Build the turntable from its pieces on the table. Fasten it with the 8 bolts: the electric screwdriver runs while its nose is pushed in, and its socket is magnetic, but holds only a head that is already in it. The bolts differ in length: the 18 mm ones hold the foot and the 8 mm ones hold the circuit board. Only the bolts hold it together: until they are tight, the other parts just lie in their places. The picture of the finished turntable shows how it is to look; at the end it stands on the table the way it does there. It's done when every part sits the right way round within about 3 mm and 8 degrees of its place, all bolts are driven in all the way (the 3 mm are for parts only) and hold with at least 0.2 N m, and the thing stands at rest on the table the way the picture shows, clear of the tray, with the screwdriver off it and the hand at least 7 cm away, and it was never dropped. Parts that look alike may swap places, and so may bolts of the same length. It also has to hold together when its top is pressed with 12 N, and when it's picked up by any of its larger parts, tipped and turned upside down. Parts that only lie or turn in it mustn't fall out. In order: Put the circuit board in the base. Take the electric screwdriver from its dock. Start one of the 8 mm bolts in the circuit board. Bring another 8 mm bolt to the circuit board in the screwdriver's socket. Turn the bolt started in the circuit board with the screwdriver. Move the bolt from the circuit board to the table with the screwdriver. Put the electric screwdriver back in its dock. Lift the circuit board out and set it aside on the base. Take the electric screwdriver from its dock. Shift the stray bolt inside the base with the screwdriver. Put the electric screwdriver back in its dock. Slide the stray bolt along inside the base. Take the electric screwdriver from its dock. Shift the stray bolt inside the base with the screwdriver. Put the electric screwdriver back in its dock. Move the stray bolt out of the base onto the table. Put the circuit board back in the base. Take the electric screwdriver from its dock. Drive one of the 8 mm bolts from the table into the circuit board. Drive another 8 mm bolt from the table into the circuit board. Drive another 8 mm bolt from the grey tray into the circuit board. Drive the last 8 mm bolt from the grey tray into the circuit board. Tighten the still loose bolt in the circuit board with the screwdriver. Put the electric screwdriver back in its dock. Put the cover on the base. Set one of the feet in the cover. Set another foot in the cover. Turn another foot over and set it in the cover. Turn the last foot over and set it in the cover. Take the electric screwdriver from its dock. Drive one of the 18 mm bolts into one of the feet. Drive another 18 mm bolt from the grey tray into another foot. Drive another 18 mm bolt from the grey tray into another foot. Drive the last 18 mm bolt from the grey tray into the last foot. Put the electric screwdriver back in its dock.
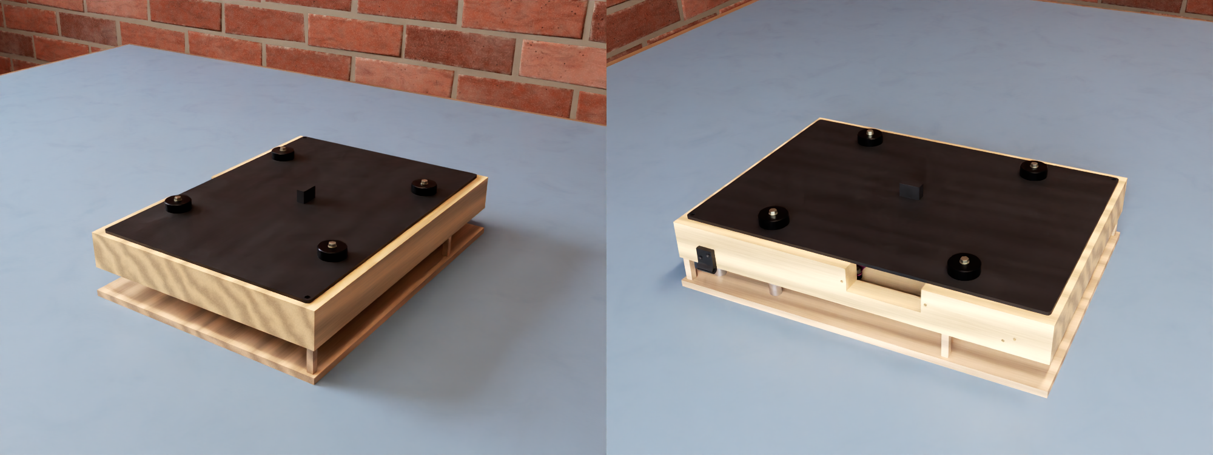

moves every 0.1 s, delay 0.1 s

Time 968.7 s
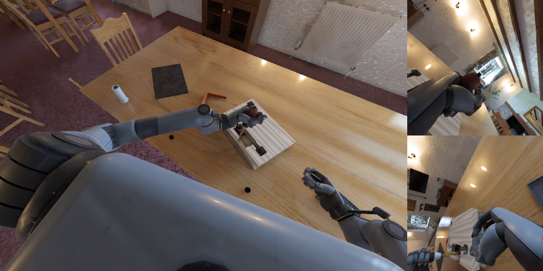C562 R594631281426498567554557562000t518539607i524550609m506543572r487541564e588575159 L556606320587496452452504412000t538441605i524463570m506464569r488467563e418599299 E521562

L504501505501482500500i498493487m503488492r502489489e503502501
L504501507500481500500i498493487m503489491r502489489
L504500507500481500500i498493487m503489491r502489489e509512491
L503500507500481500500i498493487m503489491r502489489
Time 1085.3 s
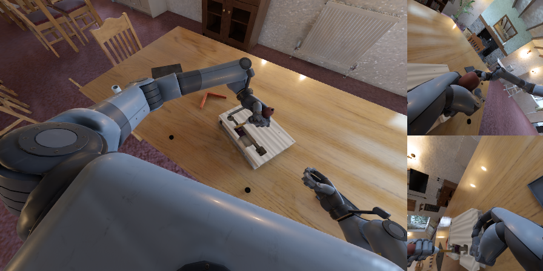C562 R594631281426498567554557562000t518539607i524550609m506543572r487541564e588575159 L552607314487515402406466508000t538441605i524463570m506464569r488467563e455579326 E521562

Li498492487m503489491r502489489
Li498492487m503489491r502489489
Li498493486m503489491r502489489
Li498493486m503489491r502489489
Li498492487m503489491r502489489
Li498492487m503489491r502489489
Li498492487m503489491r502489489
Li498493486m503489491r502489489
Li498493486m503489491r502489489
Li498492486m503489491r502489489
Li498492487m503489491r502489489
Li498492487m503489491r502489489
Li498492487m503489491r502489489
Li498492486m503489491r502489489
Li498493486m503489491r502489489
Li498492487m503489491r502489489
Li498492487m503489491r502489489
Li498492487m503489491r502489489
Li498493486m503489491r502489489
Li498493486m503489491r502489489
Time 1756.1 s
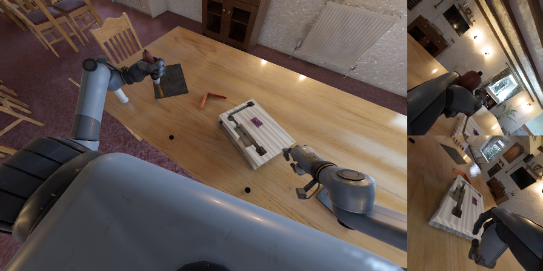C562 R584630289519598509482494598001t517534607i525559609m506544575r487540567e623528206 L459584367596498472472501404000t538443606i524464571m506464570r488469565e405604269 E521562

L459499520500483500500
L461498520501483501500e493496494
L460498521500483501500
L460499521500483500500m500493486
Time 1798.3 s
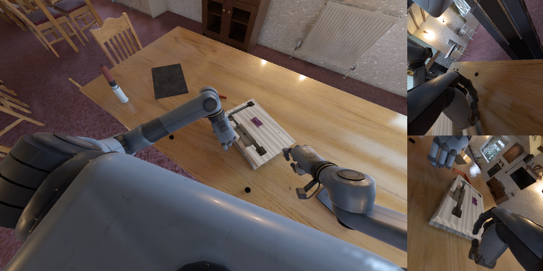C562 R584630289519598509482494598001t517534607i525559609m506544575r487540567e623528206 L521640312523597504455507589000t517461608i524449609m506456567r487459560e427608292 E521562

L499528499
L499527500t501497498
L499526500e502504492
L500522501
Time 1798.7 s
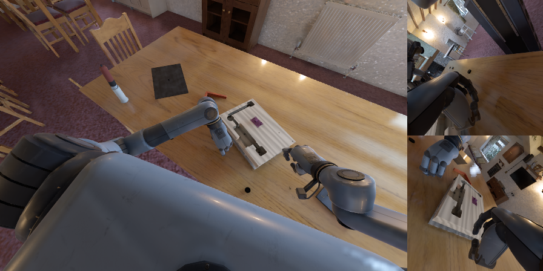C562 R584630289519598509482494598001t517534607i525559609m506544575r487540567e623528206 L520652311522597503455507589000t517461607i524449609m506456567r487459560e427609289 E521562

L500517501
L500512500
L500507499
L500503500
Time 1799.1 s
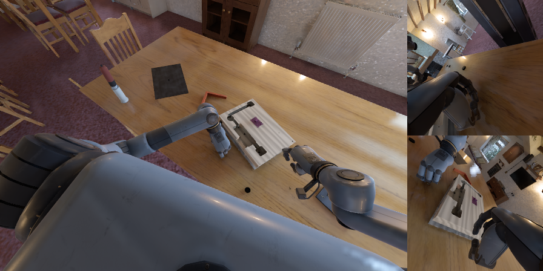C562 R584630289519598509482494598001t517534607i525559609m506544575r487540567e623528206 L520659311522597503455507589000t517460607i524449608m506456567r487459560e428610288 E521562

hold
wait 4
L500500500
L501501500
L501502500
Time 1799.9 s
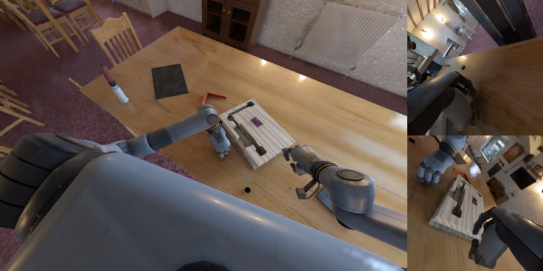C562 R584630289519598509482494598001t517534607i525559609m506544575r487540567e623528206 L521660311522597504455507589000t517460607i524449608m506456567r487459560e428610288 E521562

L500502500
L500502500
hold
hold
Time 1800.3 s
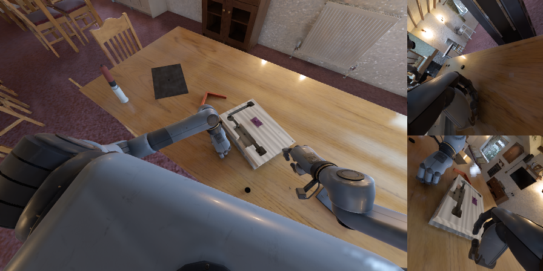C562 R584630289519598509482494598001t517534607i525559609m506544575r487540567e623528206 L521661311522597504455507589000t517460607i524449608m506456567r487459560e428610288 E521562

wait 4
L500501500
hold
Li500502499
hold
hold
hold
Lt501499500i500501499m500500501
Lt500502500i500497500m500500503r500500503
Lt500505501i501493501m500500506r500501506
Lt500506501i501492501m500500506
Li501493502m500500505r500501504
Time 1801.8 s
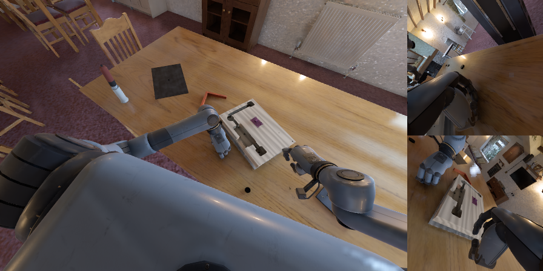C562 R584630289519598509482494598001t517534607i525559609m506544575r487540567e623528206 L521661311522597504455507589000t517463607i525446608m506456571r487460564e428610288 E521562

Lt500503501i500495501r500500502
Lt500503501i500496501
hold
L500499500
L500497500
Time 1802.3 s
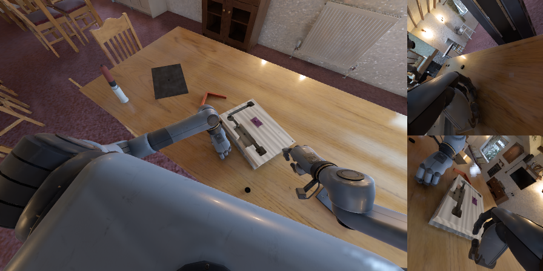C562 R584630289519598509482494598001t517534607i525559609m506544575r487540567e623529207 L521661311522597504455507589002t517466607i525440609m506456575r487460567e428610288 E521562

L500493500i500500501
L500488500t500499500i500502500
L499480500
L499473500
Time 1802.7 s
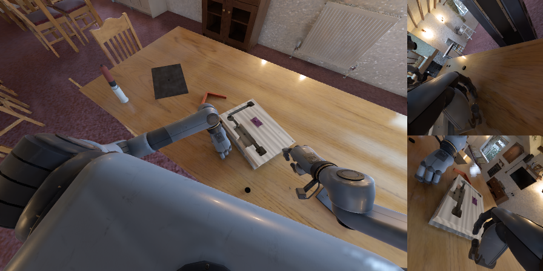C562 R584630289519598509482494598001t517534607i525559609m506544575r487540567e623528206 L521658311522597504455507589003t517467608i525439610m506456575r487460567e428610289 E521562

L500468500
L501465500
L501465500
L501467500e503498506
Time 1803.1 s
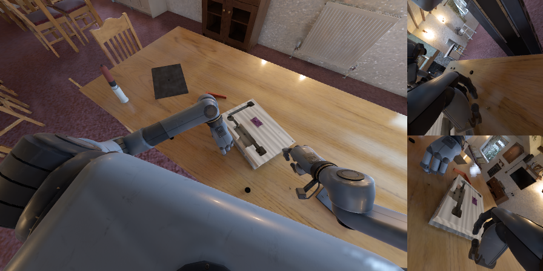C562 R584630289519598509482494598001t517534607i525559609m506544575r487540567e623528206 L521642311523597504455507589001t517466608i525441609m506456575r487460567e427608292 E521562

L500472500
L500479500
L500488500
L500495500
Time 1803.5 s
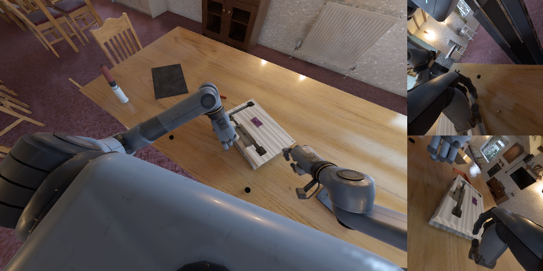C562 R584630289519598509482494598001t517534607i525559609m506544575r487540567e623528207 L521631311522597504455507589001t517466608i525441609m506456575r487460567e428607294 E521562

hold
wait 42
Lt499503504i500496506
Lt499516513i501481515
Lt499530516i503465515
